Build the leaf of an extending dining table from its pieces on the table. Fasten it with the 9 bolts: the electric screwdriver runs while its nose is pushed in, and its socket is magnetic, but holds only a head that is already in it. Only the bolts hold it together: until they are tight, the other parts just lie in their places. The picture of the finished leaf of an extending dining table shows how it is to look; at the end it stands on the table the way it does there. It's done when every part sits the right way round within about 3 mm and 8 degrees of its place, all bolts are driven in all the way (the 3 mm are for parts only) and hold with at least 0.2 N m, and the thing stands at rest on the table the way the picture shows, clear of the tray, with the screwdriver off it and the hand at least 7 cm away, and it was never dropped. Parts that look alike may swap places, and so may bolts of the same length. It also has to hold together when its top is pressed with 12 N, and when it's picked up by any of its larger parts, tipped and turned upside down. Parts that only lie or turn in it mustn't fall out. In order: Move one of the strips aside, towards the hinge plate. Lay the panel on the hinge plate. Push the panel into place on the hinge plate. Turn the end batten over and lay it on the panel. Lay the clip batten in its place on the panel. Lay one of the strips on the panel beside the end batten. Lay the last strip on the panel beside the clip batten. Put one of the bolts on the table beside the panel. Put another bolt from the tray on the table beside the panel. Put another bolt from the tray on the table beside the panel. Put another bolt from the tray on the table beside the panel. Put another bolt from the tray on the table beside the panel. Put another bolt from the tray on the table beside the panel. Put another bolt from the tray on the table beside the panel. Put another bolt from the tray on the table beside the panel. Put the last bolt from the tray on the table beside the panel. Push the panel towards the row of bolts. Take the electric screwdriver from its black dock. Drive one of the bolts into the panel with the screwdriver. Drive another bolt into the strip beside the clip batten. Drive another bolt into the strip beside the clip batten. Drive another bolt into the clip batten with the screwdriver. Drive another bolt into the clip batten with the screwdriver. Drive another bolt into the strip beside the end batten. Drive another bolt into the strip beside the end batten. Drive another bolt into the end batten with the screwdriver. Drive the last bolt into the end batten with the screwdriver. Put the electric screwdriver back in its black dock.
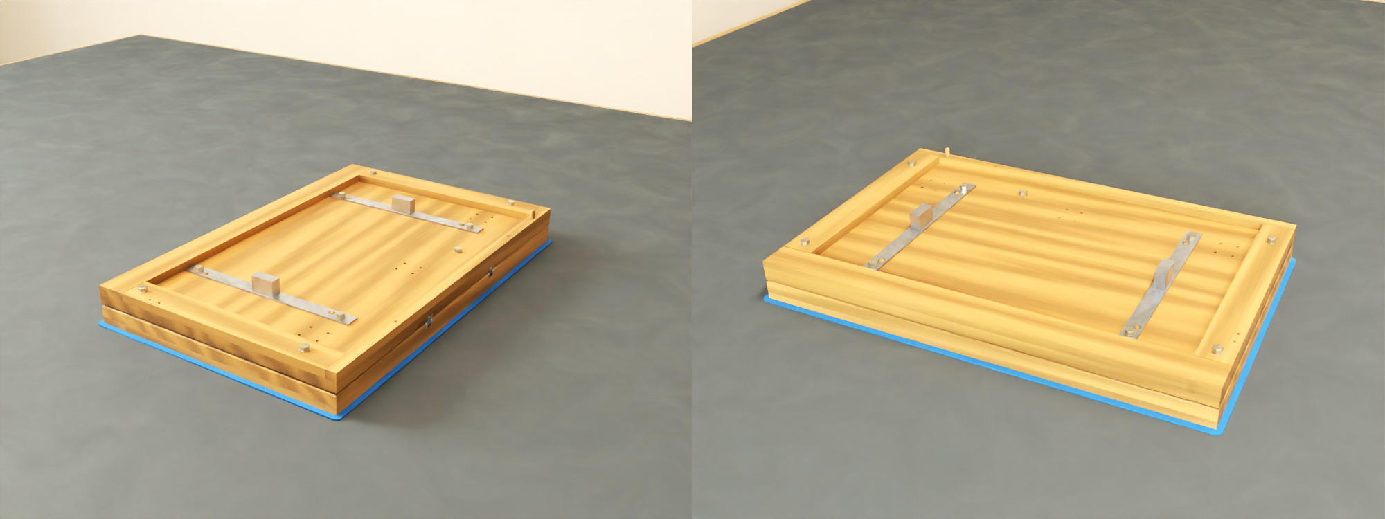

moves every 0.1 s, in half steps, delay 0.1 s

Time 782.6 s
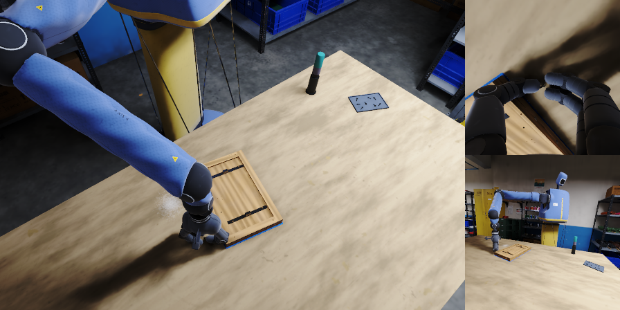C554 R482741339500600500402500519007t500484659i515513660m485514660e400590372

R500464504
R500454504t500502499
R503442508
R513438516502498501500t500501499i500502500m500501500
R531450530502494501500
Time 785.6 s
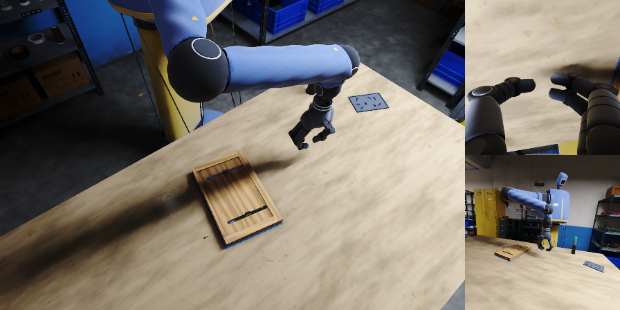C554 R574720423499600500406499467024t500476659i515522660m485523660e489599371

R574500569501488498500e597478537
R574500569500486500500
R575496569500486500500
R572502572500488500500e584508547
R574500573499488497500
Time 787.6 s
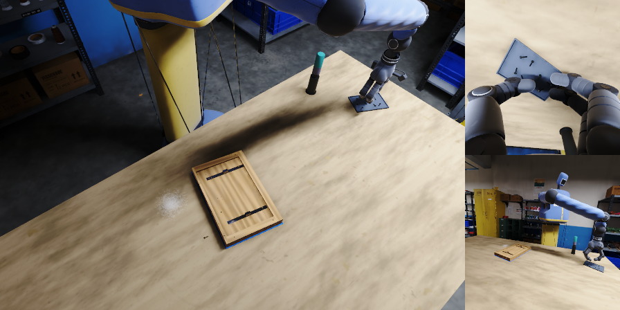C554 R650731492499600501428500431024t500476659i515522660m485523660e568605435

R498536504
R497516501
hold
hold
R499498502
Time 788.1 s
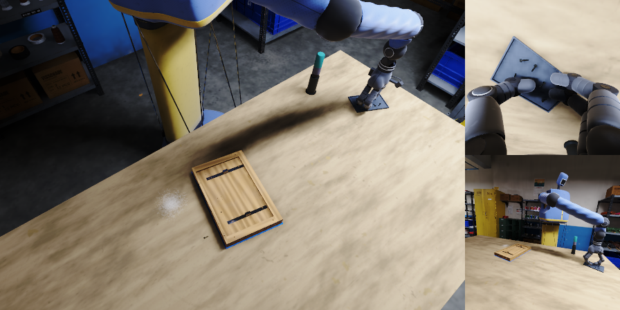C554 R651738492500600500429500430024t500476659i515522660m485523660e569608437

hold
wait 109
Rt500506500i500495500m500495500
R497500503
R496504505i500495500m500495500
R497508503t500503500i500495500m500495500
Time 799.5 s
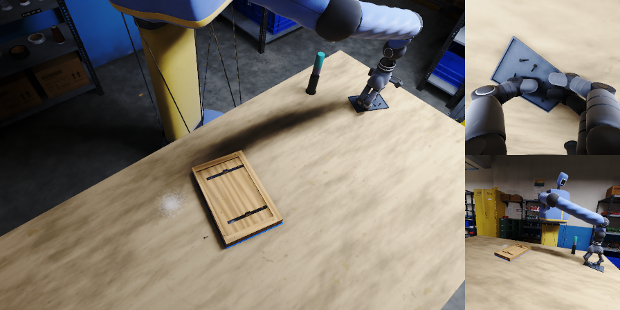C554 R650738492500600500429500430015t500481659i515519660m485519660e568608437

R497508503t500503500i500496500m500496500
R497508501t500498500i500499500m500499500
R499508502t500502498i500497499m500497499
R499506502t500506496i500494497m500494497
R499504502t500511494i500491495m500491495
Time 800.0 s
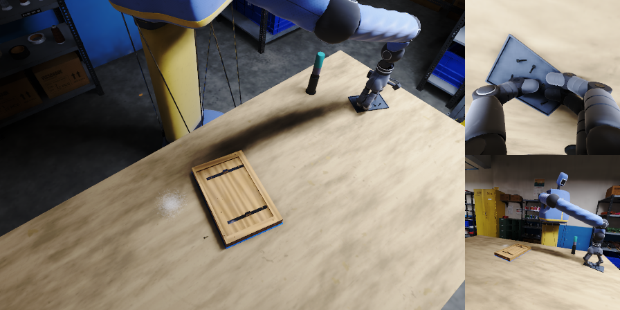C554 R650741492500600500429500430009t500483658i515514660m485515660e568610437

R499502502i500493497m500493497
R499502502t500497503i500503502m500503502
R498502504i500506504
R499498502t500492505
Rt500493505i500505502m500503502
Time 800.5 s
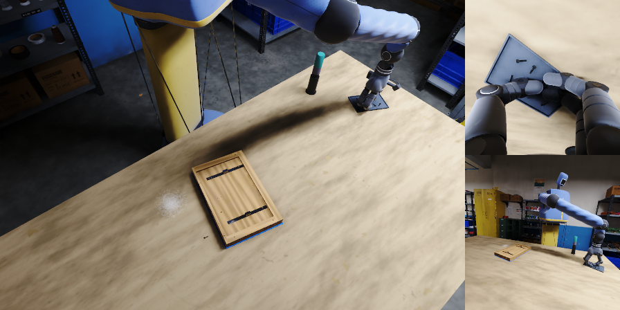C554 R650741492500600500429500430002t500488656i515512659m485512659e568611438

Rt500494505m500502501
Rt500497503
Rt500498502i500503502
hold
hold
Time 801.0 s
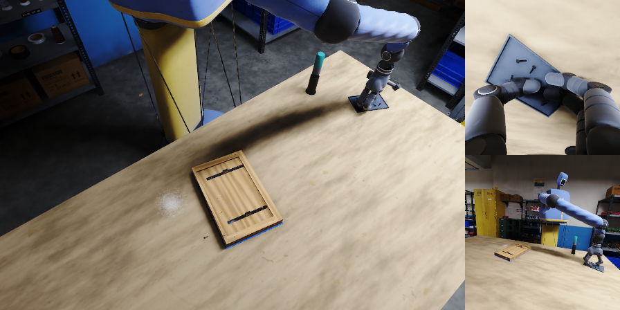C554 R650741492500600500429500430007t500485658i515514660m485513660e568611437

Rt500504501i500496501m500496501
R497500501t500505500
Ri500495500m500495500
Rt500504500i500495500m500495500
Rt500501499i500498499m500498499
Rt500505497i500495498m500495498
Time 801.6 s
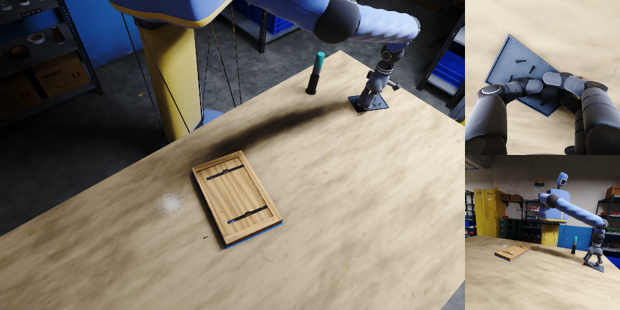C554 R650741492500600500429500430000t500490658i515509660m485508660e568611437

Rt500509494i500492496m500492496
Rt500510494i500492496m500492496
R498496504i500493496m500493496
R498490504t500508496i500493497m500494497
R499484502t500507497i500494498m500495498
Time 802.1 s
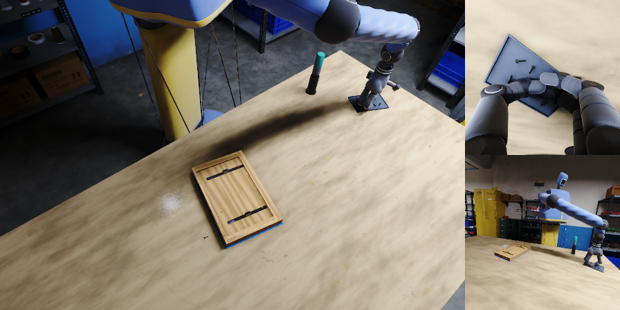C554 R650741492500600500429500430000t500494656i515505658m485504658e568610437

R499482502t500506497i500495498
R499482502t500503499i500497499m500498499
R499484502t500501500i500499500m500501500
R500486500
hold
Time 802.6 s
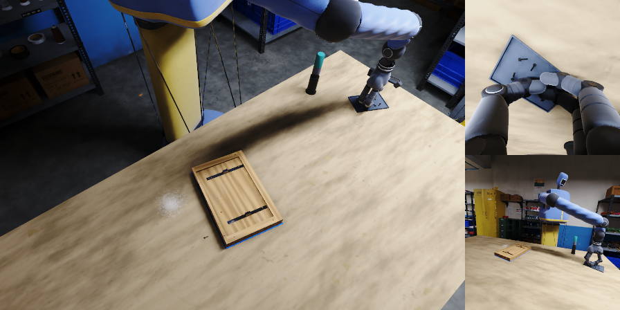C554 R650738492500600500429500430000t500494657i515505659m485504659e568609436

Rm500499500
Rt500502499
hold
Rt500501499
Ri500499499m500501500
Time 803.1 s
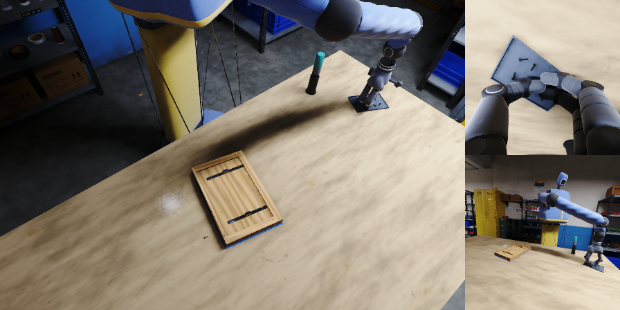C554 R650737492500600500429500430000t500494658i515506660m485504659e568608436

R499496502
R499486502i500498499m500500499
R497472501t500503498i500497498m500498499
R494454500500502500500i500496498
R485446494m500497499
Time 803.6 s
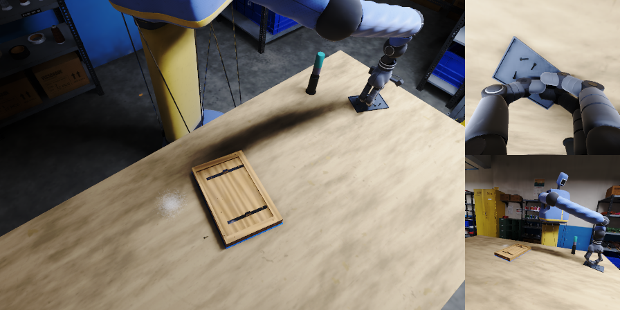C554 R650735492500600500429500430000t500494657i515506660m485505659e568607435

R469450476500506500500m500498499
R449466460500508500500t500502499i500498499m500499500
R436482446501512503500
R429490441501512503500
R426490438500512500500t500501499
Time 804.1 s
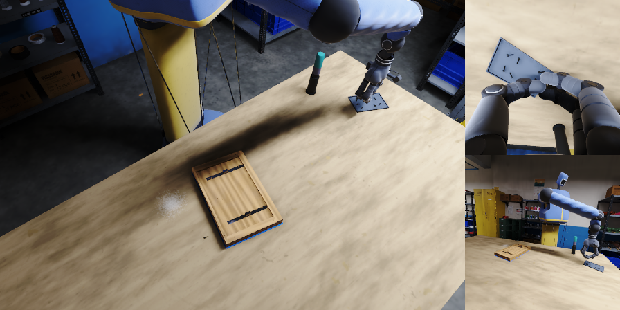C554 R640725484500600500424500434000t500494657i515505659m485504659e560601422

R424490437500512500500
R421490435499514502500
R421492435501514503500t500502499
R421492433501514503500
R425492435499512502500e430492439
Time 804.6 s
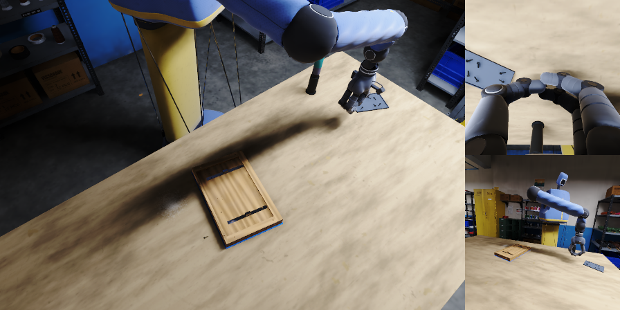C554 R620723467501600500417501444000t500494657i515506659m485504659e542600402

R424494437499512502500
R425494439499514502500
R425494439499514502500
R426494438499512502500
R423496434500512500500e414492450
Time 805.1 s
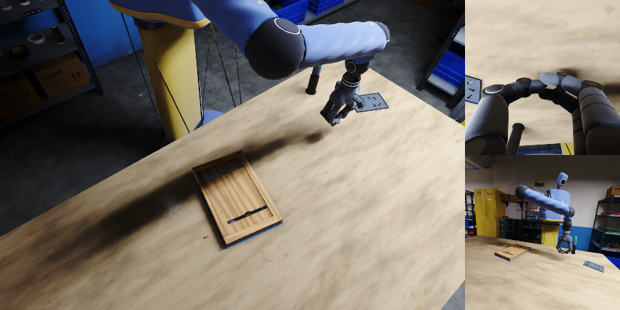C554 R600722449500600500411500454000t500494657i515506659m485504659e522598386

R423496434500514500500
R422496436500514500500
R422496438501512503500
R421496440501512503500
R421494440499514502500
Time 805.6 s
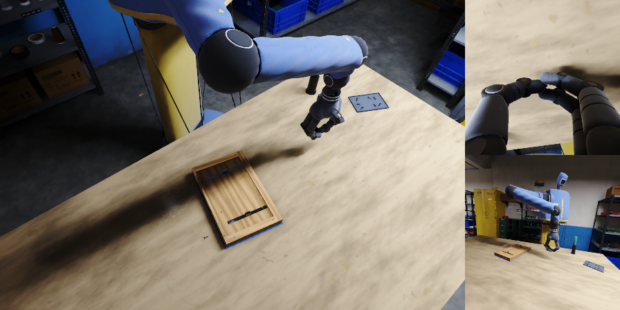C554 R578721430500600501406500466000t500494657i515506659m485504659e493596372

R422496438499514502500e406490471
R424498437500514500500
R422498438500512500500
R420498437499512502500
R424500437499512502500e406492488
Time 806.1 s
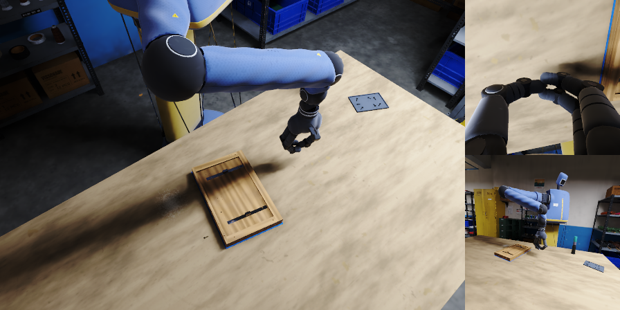C554 R560721415500600501403500477000t500494657i515506659m485504659e473595367

R428502438500514500500
R428502438500514500500
R422502438499512502500
R421496435497512501500
R421498435498514499500
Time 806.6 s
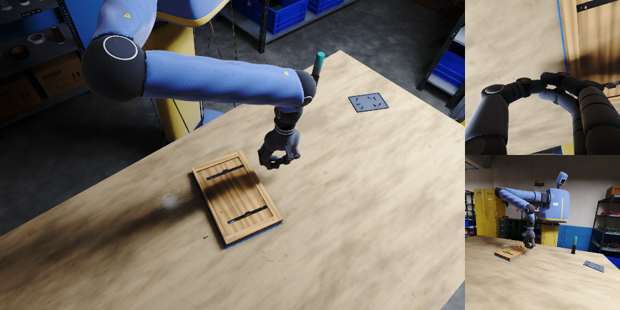C554 R540722398500600501401500488000t500494657i515506659m485504659e447593364

R421500435500514500500
R422500436500514500500
R424500437500512500500
R426500438498512499500
R425502439497514501500
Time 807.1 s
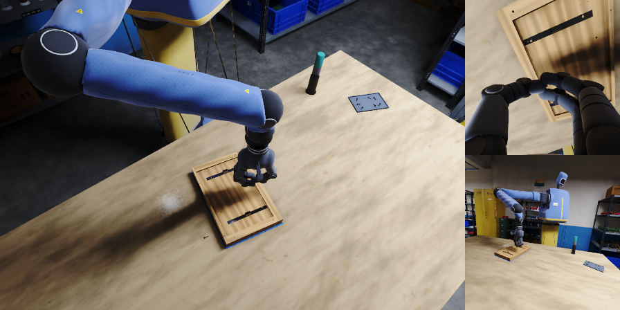C554 R517723379500600501400500501000t500494657i515506659m485504659e419590367

R423502441499514502500
R425502441500512500500
R425504439498512499500
R424504437498514499500
R423504434500514500500e442498520
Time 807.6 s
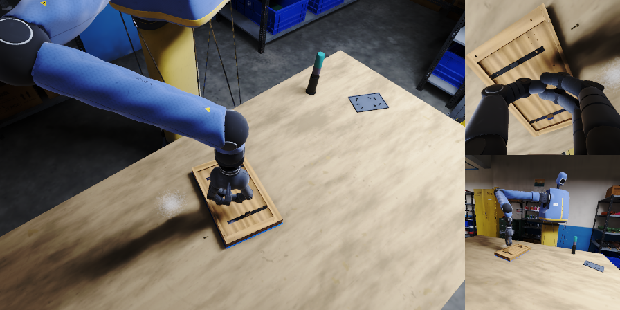C554 R499724364500600500401500512000t500494657i515506659m485504659e404588371

R423506434500512500500
R428510438498512499500
R443526453498510499500
R464546472
R486558488499502502500
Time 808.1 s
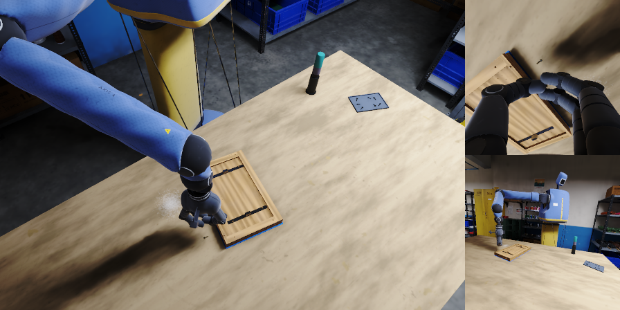C554 R481728348500600500403500523000t500494657i515506659m485504659e391587376

R496554498
R500536504
R498516504
hold
hold
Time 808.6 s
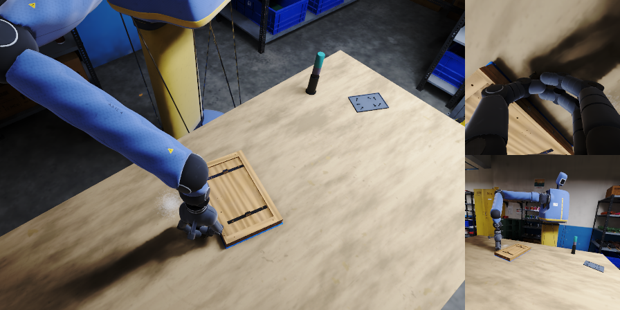C554 R479740346499600500403499524000t500494657i515506659m485504659e396589374

R501496503
hold
hold
hold
hold
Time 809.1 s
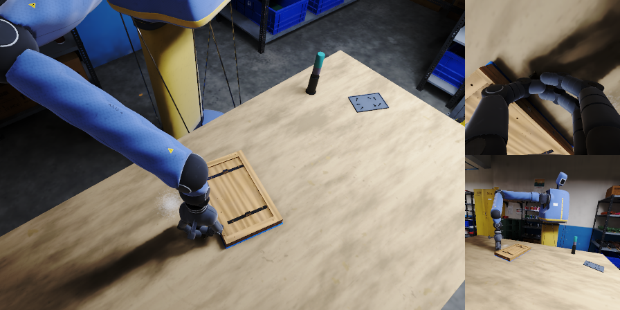C554 R479740346500600500403500524000t500494657i515506659m485504659e396589374

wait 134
R499498502
R498502504
R500504504
R500504504
R499502502
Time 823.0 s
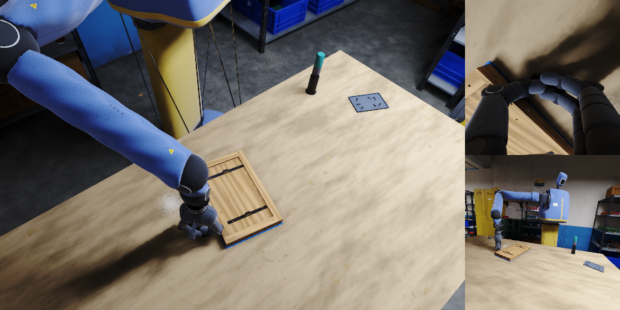C554 R479742346500600500403500524000t500494657i515506659m485504659e397590374

R499502502
hold
R499496502
hold
hold
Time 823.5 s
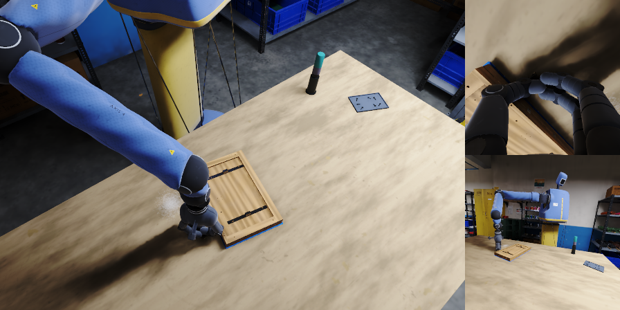C554 R479742346500600500403500524000t500494657i515506659m485504659e397590374

hold
hold
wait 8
Rt500499500i500500499m500502500
Rt500495500i500504500m500506500
Rt500492501i500507501m500509501
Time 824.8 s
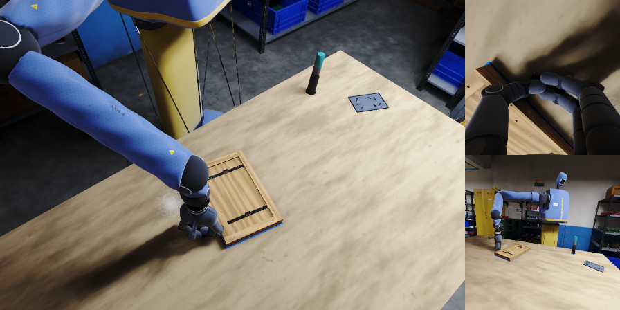C554 R479742346500600500403500524000t500494657i515506659m485504659e397590374

Rt500492501i500507501m500508501
R498496504
Ri500504501m500503501
hold
Rm500501500
Ri500502500
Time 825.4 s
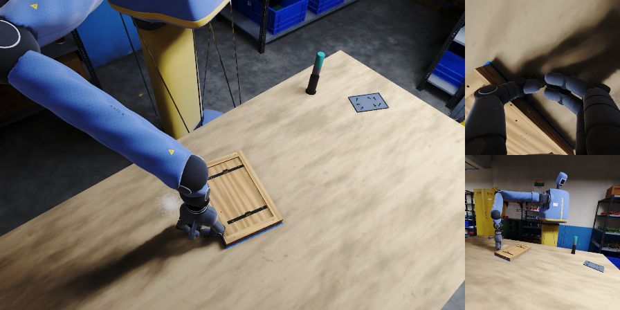C554 R479742346500600500403500524006t500485658i515514660m485513660e397590374

Rt500499501
R501494503
R501492503
R499484502i500499500
R499476502
R499464502
R500454504
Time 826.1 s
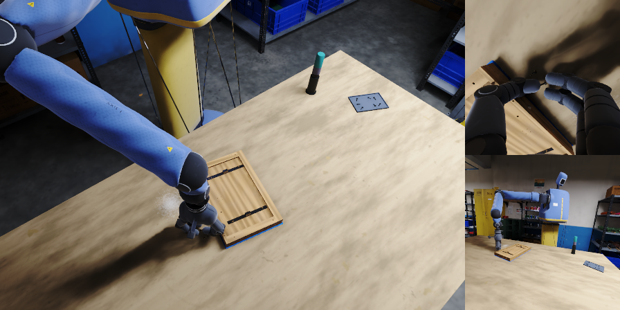C554 R479738346500600500403500524007t500484659i515514660m485514660e394589375

R504444506500502500500
R508440512t500499499i500501500m500501500
R526450526500506500500
R549464544500512500500t500498499i500503500m500503500
R565480559502516501500t500498500
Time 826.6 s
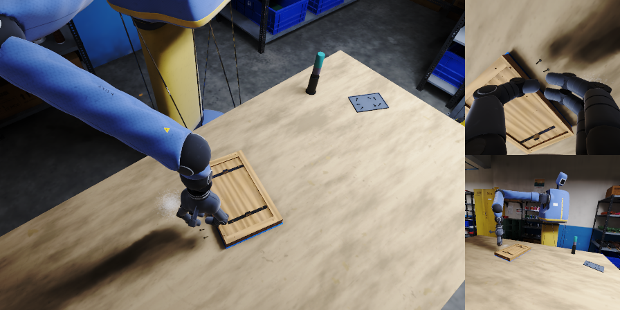C554 R483726350500600500404501527008t500484658i515515660m485514660e391587376

R571488565502516501500t500497500i500503500m500504500
R574492569500516500500
R575492569500518500500t500497500i500503500m500503500
R576492572500518500500
R577490570500518500500t500497500i500503500m500502500e571512479
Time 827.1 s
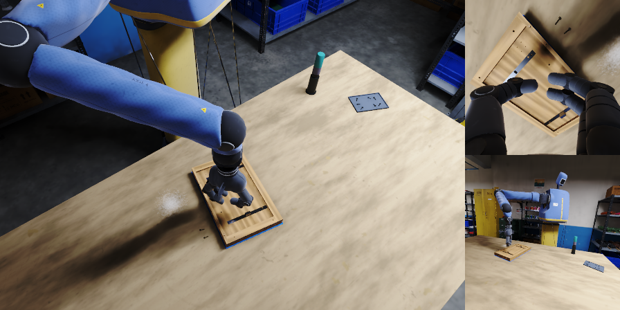C554 R504723368500600500410500544017t500480658i515519660m485519660e407591370

R575490571502518501500m500502500
R576488568500518500500t500497500i500503500m500503500
R574492569500518500500
R574494567500518500500
R574496567502516501500
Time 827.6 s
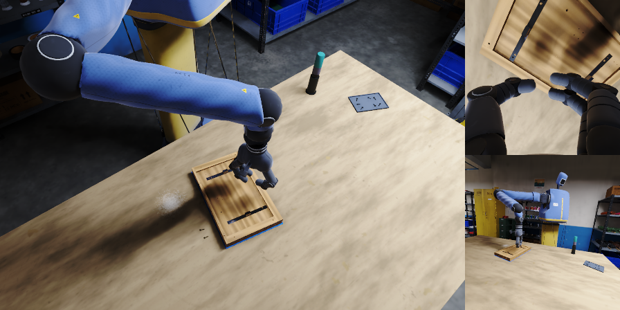C554 R522722384500600500418500557023t500477658i515522660m485522660e423594367

R576496568500516500500e589516493
R576494568500518500500
R576494568500518500500
R574494569500518500500
R574490569500518500500e589514504
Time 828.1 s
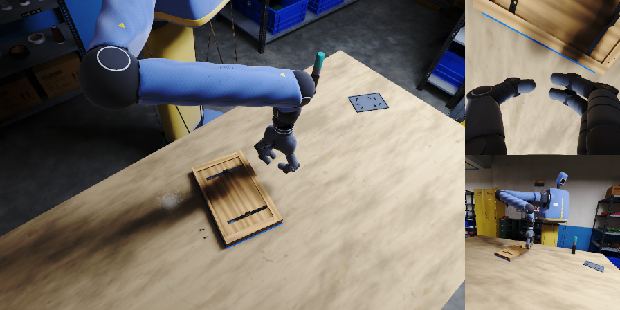C554 R544721403499600500429500570023t500477658i515522660m485522660e451600365

R575494569501518498500
R575498569500518500500e602494509
R574498569500516500500e605488512
R577492566500516500500e605482517
R574494567500518500500e603482522
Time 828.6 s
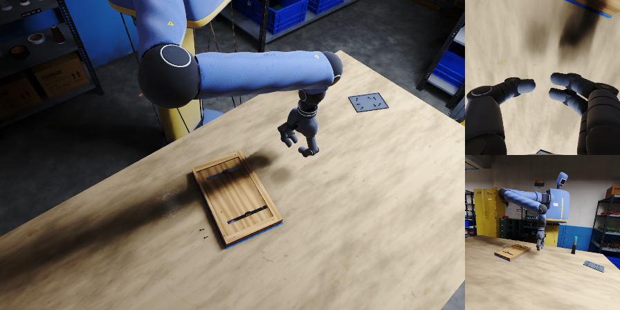C554 R562721418500600500440500580023t500476658i515522660m485522660e473599367

R575494569500518500500
R576498572500518500500
R575502569500518500500e590514534
R578500568499518497500e594494538
R575498569499518497500e597480542
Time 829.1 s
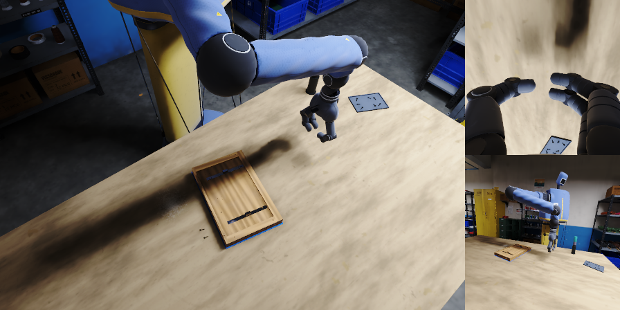C554 R583721436499600500454499589023t500476658i515522660m485522660e500599375

R574496569500518500500
R576496568500516500500e583504547
R575498565501516498500
R572500566501518498500
R572502568500518500500
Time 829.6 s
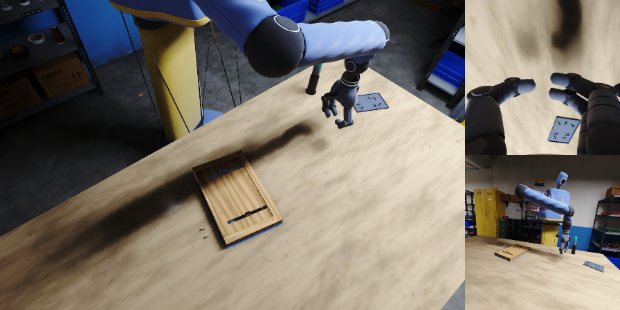C554 R605722455499600501470499595023t500476658i515522660m485522660e528598390

R574502573498518499500e584498564
R574502573498518499500e587478568
R575498569499518497500
R576498568501518498500e568506566
R572500566501518498500
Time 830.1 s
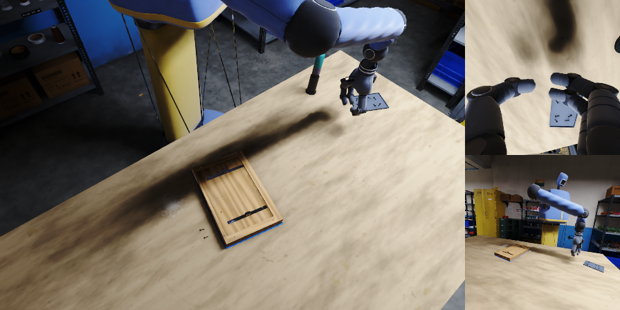C554 R623723471499600500485500599023t500476658i515522660m485522660e545597404

R572504566499516497500
R572504568498518499500
R572502568500518500500
R572502568501518498500
R574502567499518497500e553512588
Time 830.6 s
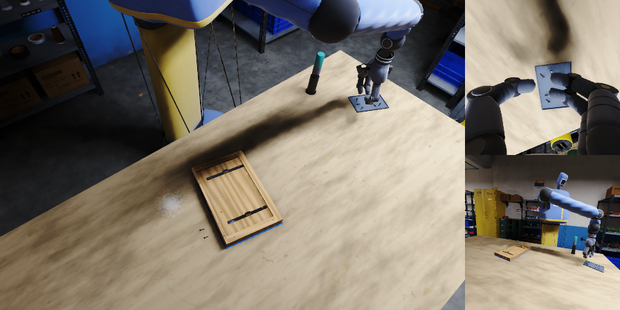C554 R644724490499600501503499600023t500476658i515522660m485522660e564602427

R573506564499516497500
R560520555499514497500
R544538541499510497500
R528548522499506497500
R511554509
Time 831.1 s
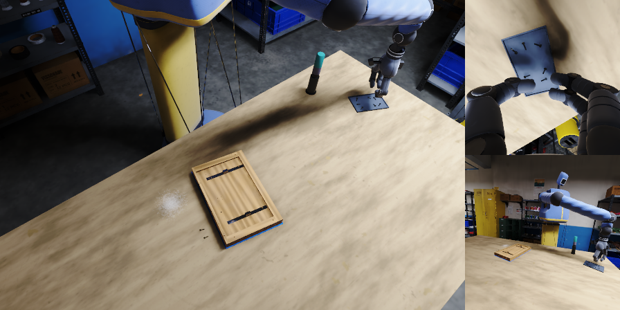C554 R659729501499600501514499599023t500476658i515522660m485522660e573606444

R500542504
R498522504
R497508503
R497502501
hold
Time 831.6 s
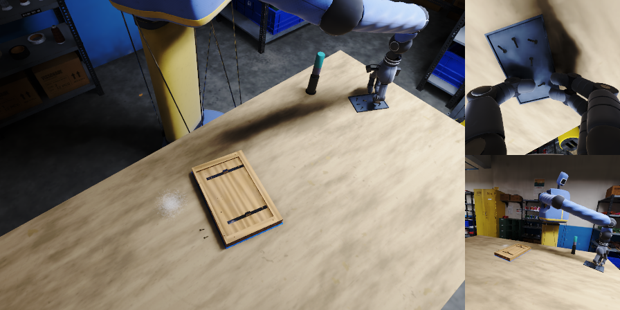C554 R659738502500600501514499599023t500476658i515522660m485522660e574612449

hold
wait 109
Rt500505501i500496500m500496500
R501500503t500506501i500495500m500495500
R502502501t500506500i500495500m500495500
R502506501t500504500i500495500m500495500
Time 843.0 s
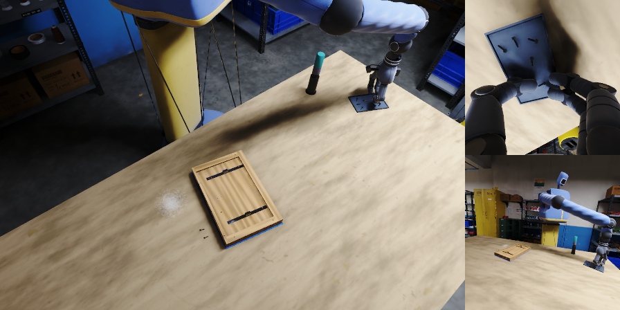C554 R659738502500600501514499599014t500482659i515518660m485518660e574612449

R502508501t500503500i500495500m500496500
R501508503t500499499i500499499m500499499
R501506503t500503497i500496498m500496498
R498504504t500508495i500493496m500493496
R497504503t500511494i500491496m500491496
